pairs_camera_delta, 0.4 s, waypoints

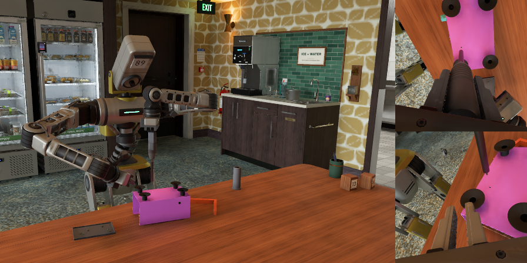R -270 198 1469, 35 33 88, 86 25 -44, 14. L -183 58 1485, -3 98 20, 0 20 -98, 32. Base. Camera 1411, 2 -98 -20

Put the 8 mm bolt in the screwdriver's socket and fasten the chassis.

R: position x=+0 y=+0 z=+0 rotation rx=+0.1 ry=+0.1 rz=-0.1 | L: position x=+1 y=+1 z=+1 rotation rx=-0.1 ry=+0.0 rz=+0.1 grip=-10
